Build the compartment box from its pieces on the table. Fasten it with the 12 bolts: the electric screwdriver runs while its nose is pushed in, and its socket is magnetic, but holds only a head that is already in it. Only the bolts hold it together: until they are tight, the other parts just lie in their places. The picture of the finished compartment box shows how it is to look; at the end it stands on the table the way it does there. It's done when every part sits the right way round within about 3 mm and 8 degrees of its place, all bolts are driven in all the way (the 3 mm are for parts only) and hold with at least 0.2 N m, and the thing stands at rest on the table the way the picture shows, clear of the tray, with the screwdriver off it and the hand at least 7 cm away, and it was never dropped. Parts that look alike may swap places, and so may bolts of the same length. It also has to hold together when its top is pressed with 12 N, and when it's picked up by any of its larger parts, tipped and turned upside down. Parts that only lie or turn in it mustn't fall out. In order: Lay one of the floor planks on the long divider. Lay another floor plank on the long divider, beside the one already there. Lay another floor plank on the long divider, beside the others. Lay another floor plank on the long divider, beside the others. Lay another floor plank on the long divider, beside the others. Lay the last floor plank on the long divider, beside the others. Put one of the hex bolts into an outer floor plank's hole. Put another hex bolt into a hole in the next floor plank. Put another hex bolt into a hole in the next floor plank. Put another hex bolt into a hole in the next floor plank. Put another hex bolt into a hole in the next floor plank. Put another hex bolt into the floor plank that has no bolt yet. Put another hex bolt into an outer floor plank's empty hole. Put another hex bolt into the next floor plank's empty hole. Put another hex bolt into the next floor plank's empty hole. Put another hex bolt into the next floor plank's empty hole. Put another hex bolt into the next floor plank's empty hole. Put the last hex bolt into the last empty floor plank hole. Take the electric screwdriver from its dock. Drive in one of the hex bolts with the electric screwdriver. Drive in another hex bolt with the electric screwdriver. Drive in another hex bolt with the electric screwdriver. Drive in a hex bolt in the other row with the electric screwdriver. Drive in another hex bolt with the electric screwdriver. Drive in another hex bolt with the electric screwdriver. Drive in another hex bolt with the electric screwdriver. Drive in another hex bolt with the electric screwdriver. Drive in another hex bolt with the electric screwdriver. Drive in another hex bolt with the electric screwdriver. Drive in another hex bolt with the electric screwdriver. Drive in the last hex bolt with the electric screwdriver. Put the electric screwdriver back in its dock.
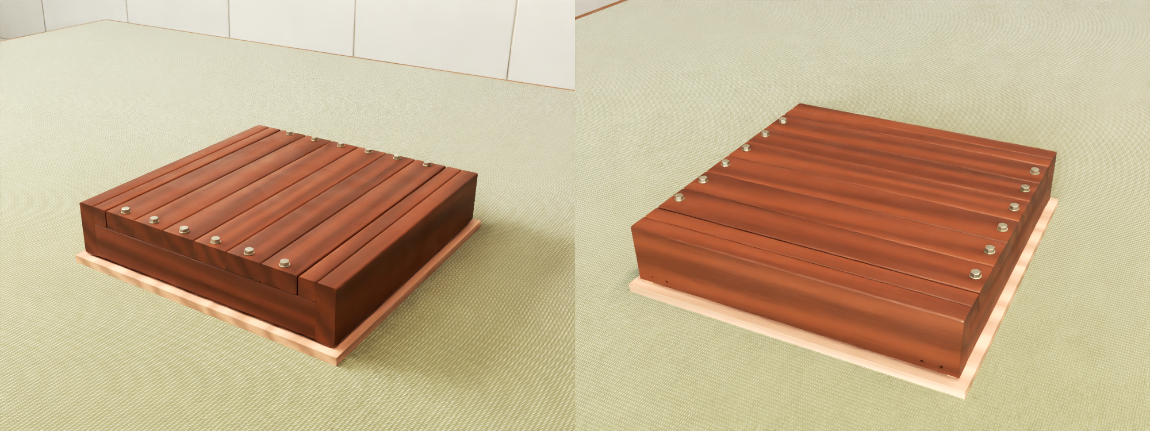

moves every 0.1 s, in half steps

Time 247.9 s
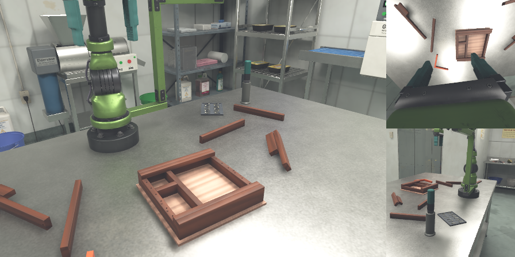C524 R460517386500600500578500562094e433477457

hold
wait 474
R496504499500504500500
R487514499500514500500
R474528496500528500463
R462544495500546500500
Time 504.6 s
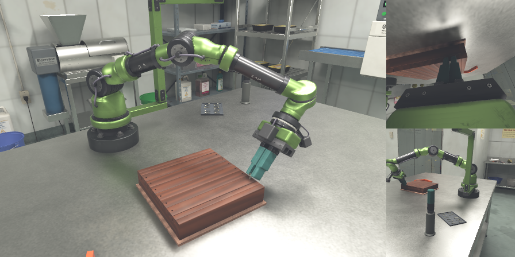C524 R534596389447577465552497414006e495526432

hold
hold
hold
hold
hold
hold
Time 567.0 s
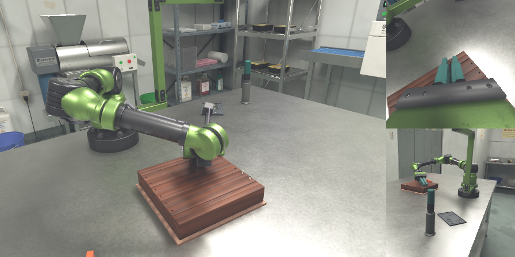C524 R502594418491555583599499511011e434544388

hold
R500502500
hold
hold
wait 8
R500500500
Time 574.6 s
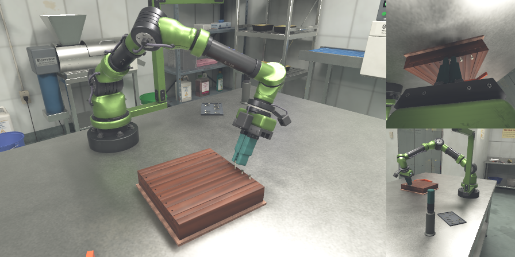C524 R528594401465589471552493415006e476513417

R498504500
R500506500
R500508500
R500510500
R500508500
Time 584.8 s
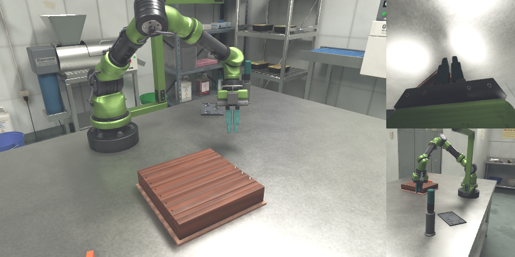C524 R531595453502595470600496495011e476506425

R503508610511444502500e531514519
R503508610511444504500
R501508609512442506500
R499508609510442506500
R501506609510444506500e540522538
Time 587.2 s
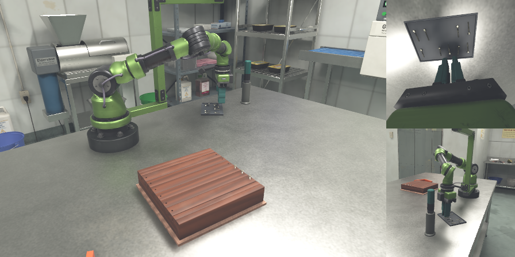C524 R530602544500600500496500600011e502527473

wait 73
R498502500
R494504499
R487508499
R482514500
R478518501500502500500
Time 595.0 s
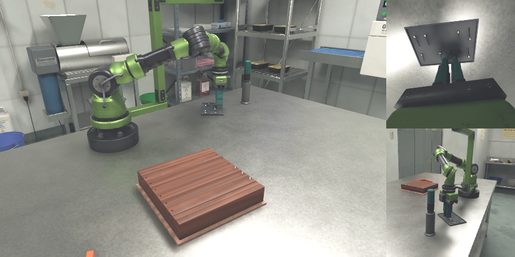C524 R527604544500600500496500600011e502527473

R477520499
R481518498
R490516500
R494512501e505512497
R498506500
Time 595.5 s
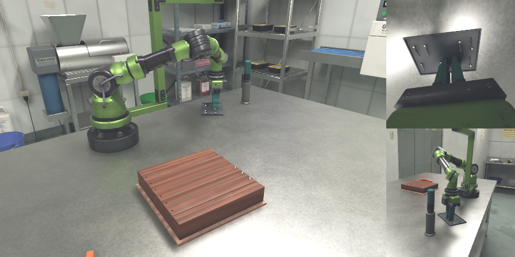C524 R524608544500600500497500600011e503529472

R500502500
hold
R500502500500500500489
hold
hold
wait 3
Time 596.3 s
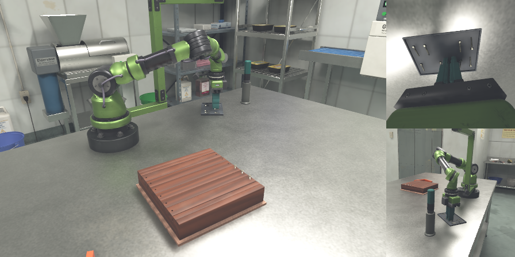C524 R524608544500600500497500600006e503530472

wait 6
R500500500
R500494500
R500486498
R501478485500504500500
R499476469500510500500
R500476447500518500500
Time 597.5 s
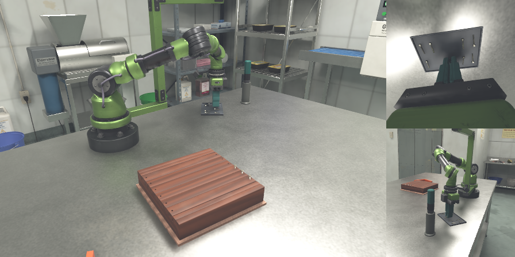C524 R524604540500600500500500600006e503526468

R497480427500524500500
R498484410500530500500e484478415
R497488400500534500500
R494490395500534502500
R490490394499534502500
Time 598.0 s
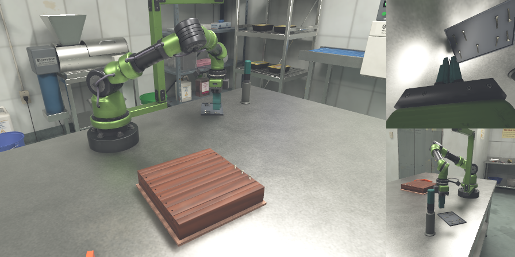C524 R523600517500600501527499596006e497520446

R488492394498534500500e457480413
R488492394498534500500
R488492394500534500500
R486490396500534500500
R484492395499534502500e435486431
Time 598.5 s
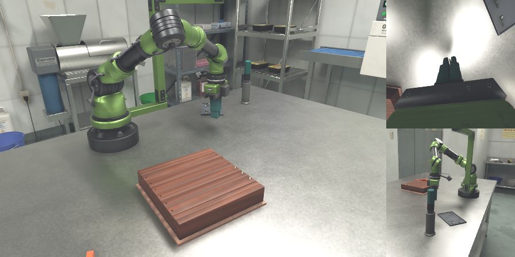C524 R520598488501600501556499583006e483514424

R482490397499534502500
R480490396500534500500
R480490396500534500500e420488447
R476492397498536500500
R474492397499536502500
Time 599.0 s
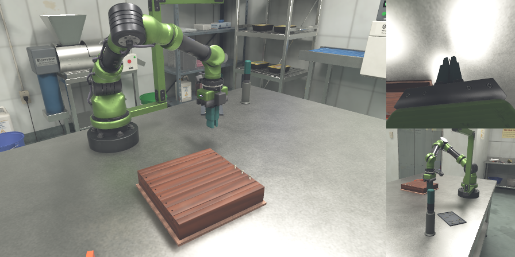C524 R514595461500600501579499561006e462511409

R472492398498534500500e417492468
R472490398500534500500
R472490398500536500500
R472492398498536500500e425496487
R472492408499534502500
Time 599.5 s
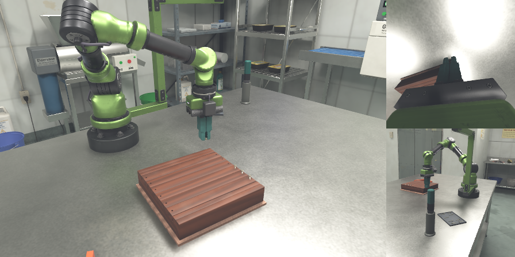C524 R507593433501600500595499532006e440509403

R475492420500530502500
R482494439500522500500
R489496460498514500500
R495498481498508500500
hold
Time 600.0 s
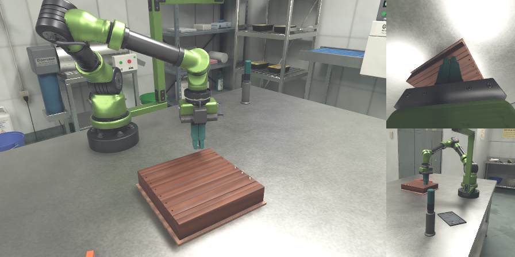C524 R502591419500600500599500514006e431508402

hold
R500500500
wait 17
R500504500
R500510500
R500516500
R500518500
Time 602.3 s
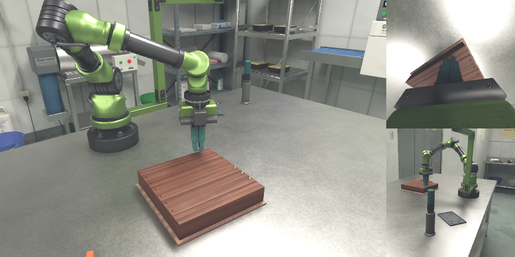C524 R502593419500600500599500514006e431509402

R500518500
R500514500
R500510500e500510492
R500504500500500500515
R500502500500500500505
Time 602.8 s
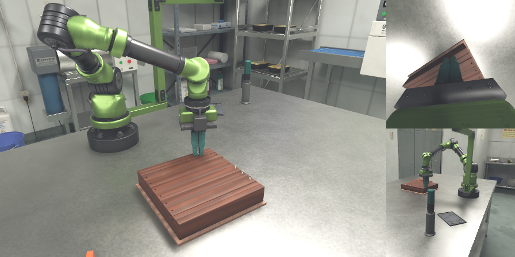C524 R502596419500600500599500514006e432511400

hold
hold
hold
hold
hold
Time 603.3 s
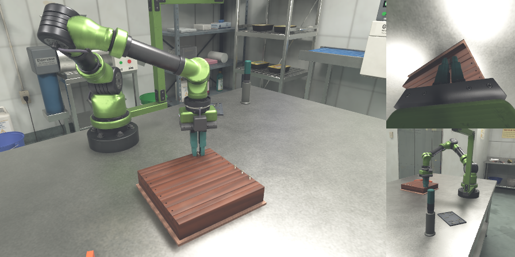C524 R502596419500600500599500514011e432511400

hold
hold
hold
hold
hold
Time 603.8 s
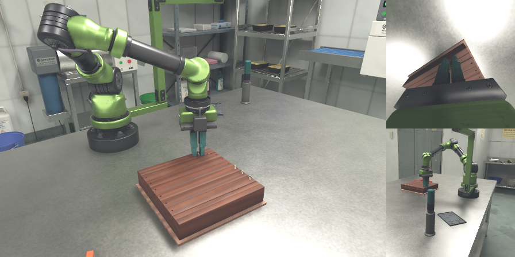C524 R502596419500600500599500514011e432511400

hold
hold
R500498500504500499500
R500496500513500501500
R500496500526502504500
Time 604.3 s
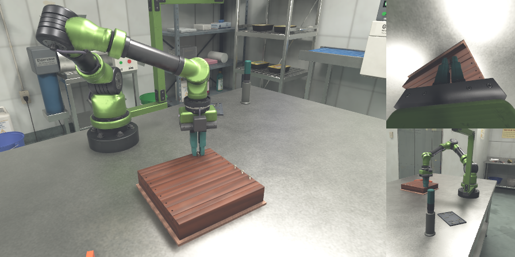C524 R502596419500600504599500514011e431512400

R500494500543502506500
R500492500557502507500e487566464
R500492498567502507500
R500494498572502508500
R501494498572502508500
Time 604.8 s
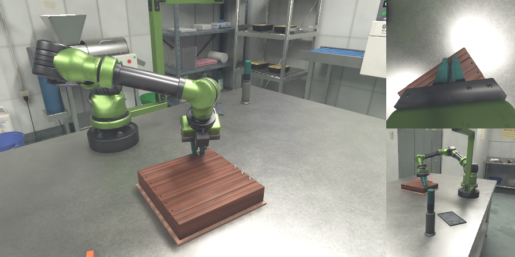C524 R502594419494584554599499512011e430528392

R501494498563502508500e522578479
R501498498551502507500
R501500498536500504500
R501502498519500502500
R500502500506500501489
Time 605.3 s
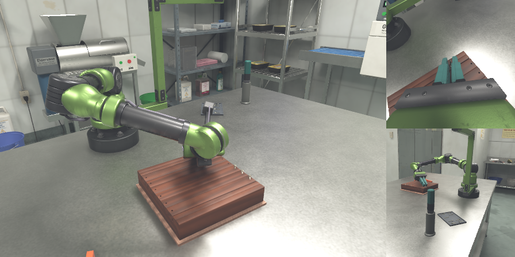C524 R503594418492555583599500510011e434543388

hold
R500502500500500500500
hold
hold
hold
hold
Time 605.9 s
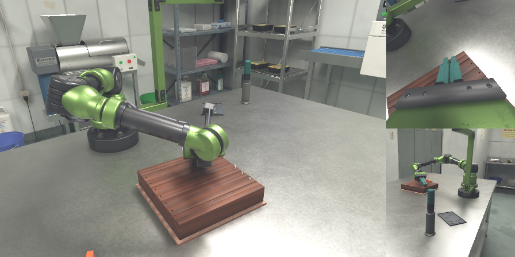C524 R503594418492554584599500510006e434543388

hold
hold
hold
hold
hold
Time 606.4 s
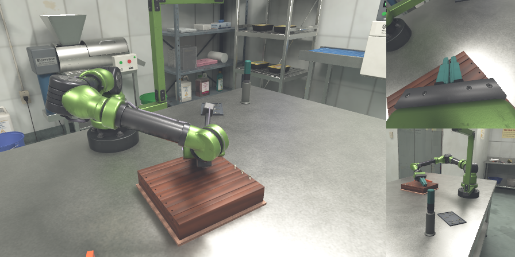C524 R503594418492554584599500510006e434543388

hold
hold
R500496500
R500488500
R506480499492506500500
R512476497484514502500
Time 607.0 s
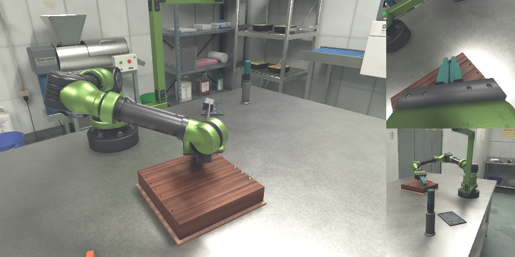C524 R503591418494558582600500507006e434541388

R521476493470524503500
R528478489457532502500e470446513
R536484486448540504500
R539492483442546507500
R539494481441548512500
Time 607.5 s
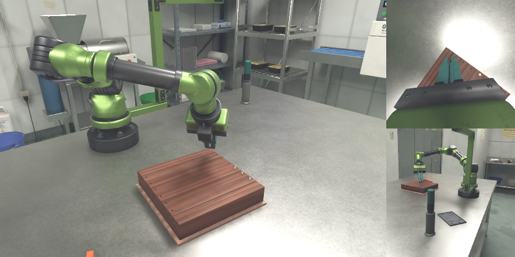C524 R512587414512587548596501473006e428525393

R534496480442548516500e527410547
R532496480441548522500
R530496481445550527500e577422564
R526496481448550533500
R524498480449548537500
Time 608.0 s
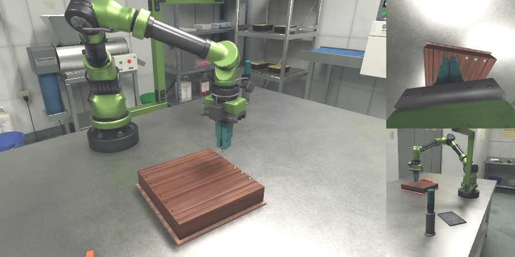C524 R520586409498600495576499434006e445503408

R523498482453546538500e614490556
R520502487459542536500
R513508493468534530500
R510510498476524522500
R506512499487514513500
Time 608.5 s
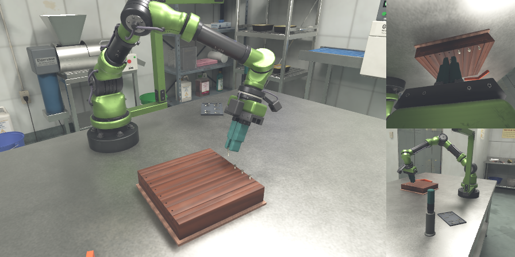C524 R524587407466590472553493415006e470505420

R504510499495506505500
R500508500499502502500
hold
R500500500
hold
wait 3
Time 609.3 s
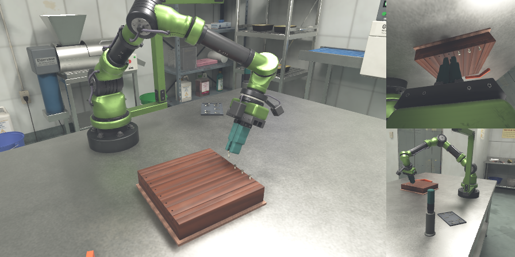C524 R524588406464589471551493415006e473507421

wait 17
R500502500
R500506500
R500512500
R500516500502500500500
R500516500
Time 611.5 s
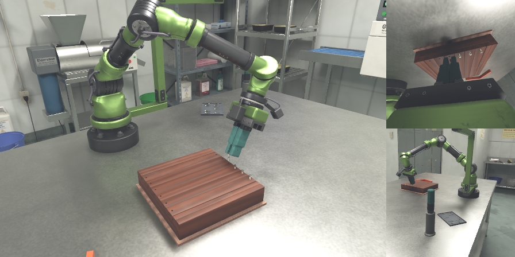C524 R524591406464589472551493414006e474508420

R500514500
R500510500
R500506500
R500504500
R500504500
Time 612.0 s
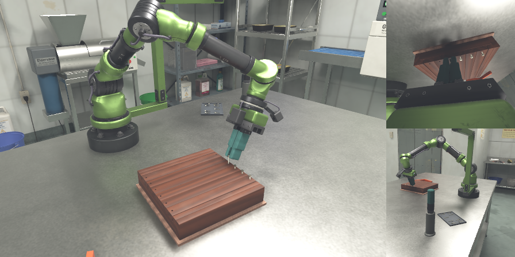C524 R524593407464589472551493414006e474509420

R500504500
hold
hold
hold
hold
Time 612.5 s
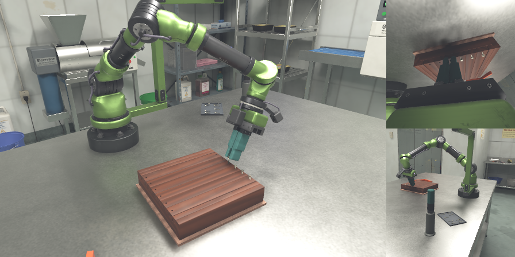C524 R524593406464589472551493414006e474509420

hold
R500502500
R500504500
R500506500
R499508502
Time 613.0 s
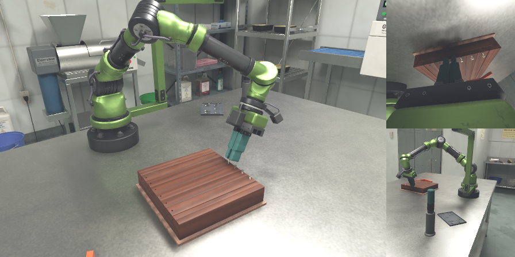C524 R524594407464589472551493414006e474510419

R499508502
R500508500
R500506500
R500504500500500502515
R500502500500500502505
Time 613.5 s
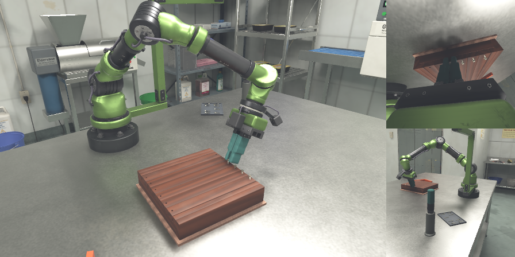C524 R524596407464589472551494414006e475510419

R500502500500500500500
hold
hold
hold
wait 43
R500494500
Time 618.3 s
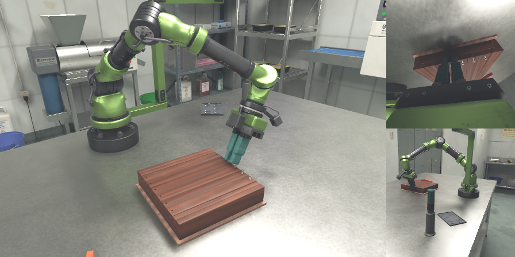C524 R524596407464589472551494414011e475511419

R500488502500496500500
R502482510500486500500e490490502
R505482521502472500500
R510484535503456497500
R513492548505438497500
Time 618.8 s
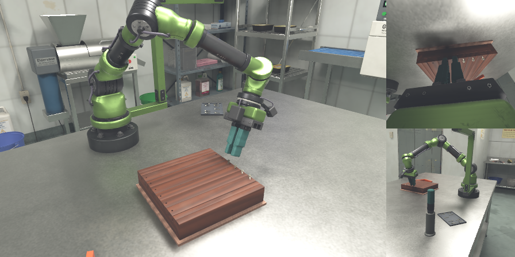C524 R525592411471590466567494426011e473507421

R514500558505426497500
R513504565505422497500e479480505
R514504569508420498500
R512504571508418500500
R513506575508418500500
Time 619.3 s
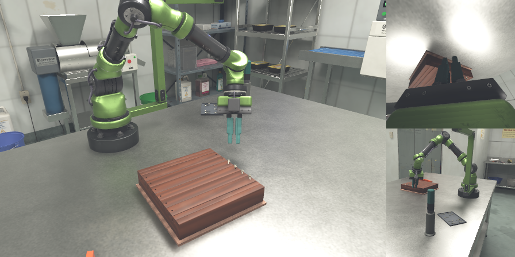C524 R529593428500592461599495489011e467501423

R511506575506420501500e486496495
R509504576507420503500
R509504576507418504500
R508506576507418504500
R506506579505418505500e503512487
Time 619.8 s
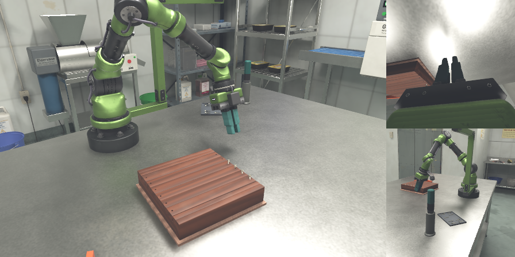C524 R531594449523594476580496560011e465500422

R504506579505420505500
R502506578504420507500
R500506578502418508500e521522491
R498506581502418508500
R498506579502418508500
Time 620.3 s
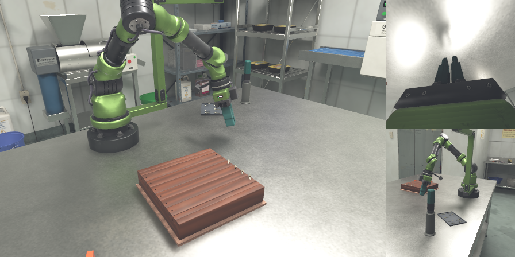C524 R531596470526596498518497598011e470505420

R498504579499418506500e535528502
R493504578497418507500
R491504576497418507500
R491506574497418505500e546530520
R493508574497416505500
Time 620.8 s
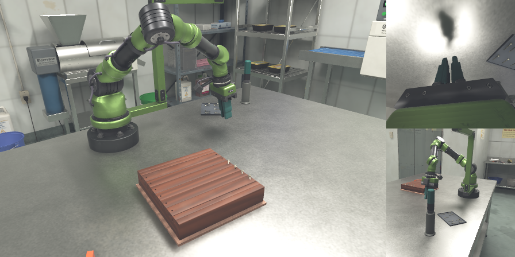C524 R530597490516598513445498584011e480512423

R491508574495416505500
R489506575493418504500
R488504573494418501500e545522551
R488504573494418501500
R490504570494418499500
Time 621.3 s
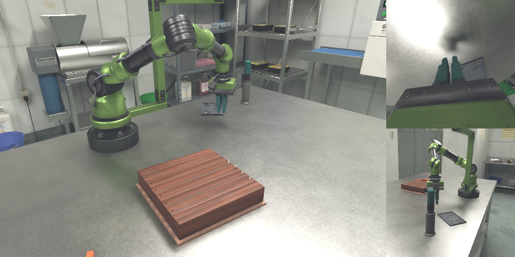C524 R527599510501599514403498523011e493518436

R488506571494418499500e534516566
R489504568493418497500
R490504570493418497500
R490504570495418495500e521514573
R488506571495418495500
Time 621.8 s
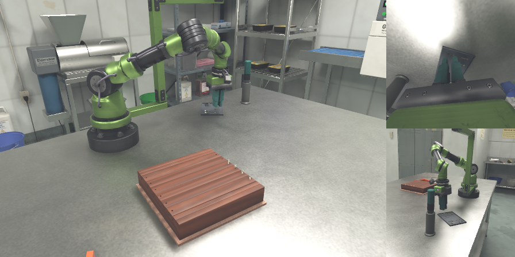C524 R524600529495600506413499450011e500522455

R487504569497416495500
R487504569497418495500
R488504564498424492500e502512563
R489504558499432494500
R494504545499446496500
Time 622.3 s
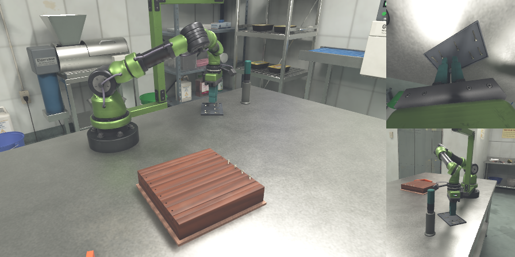C524 R521601546498600500467500406011e501524473

R495504530499462496500
R497502515501480498500
R499500506
hold
R500500500500500500500
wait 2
